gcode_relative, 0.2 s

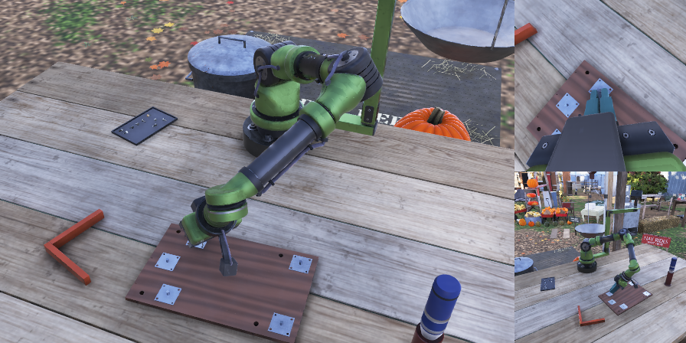R 392 -18 798, -33 -44 -83, -80 60 0, 7. Camera 966 331 1502, -72 -29 -64, -36 93 -1

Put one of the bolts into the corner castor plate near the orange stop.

G91 G1 X0.4 Y-0.2 Z-0.5 A-0.3 B0.0 C-0.1 S7.6
